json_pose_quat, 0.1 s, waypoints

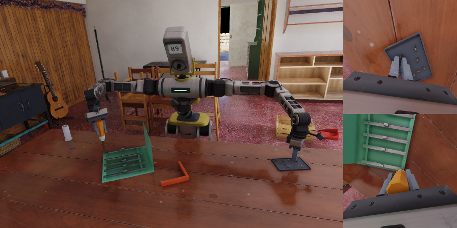R 421 -382 910, 17 21 -96, 81 -59 1, 33. L 314 611 784, 0 -1 -100, 92 -40 0, 8. Base. Camera 1347 304 1417, -89 -27 -37, -26 96 -6
{"right": {"position": [0.421, -0.382, 0.910], "rotation": [0.057, -0.883, -0.449, -0.123], "gripper": 0.033}, "left": {"position": [0.314, 0.611, 0.784], "rotation": [0.001, 0.836, 0.548, -0.003], "gripper": 0.008}, "base": [0.000, 0.000, 0.000]}

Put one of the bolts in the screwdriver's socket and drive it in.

{"right": {"position": [0.421, -0.382, 0.902], "rotation": [0.058, -0.884, -0.449, -0.118], "gripper": 0.023}, "left": {"position": [0.314, 0.610, 0.783], "rotation": [0.000, 0.838, 0.546, -0.003], "gripper": 0.009}}
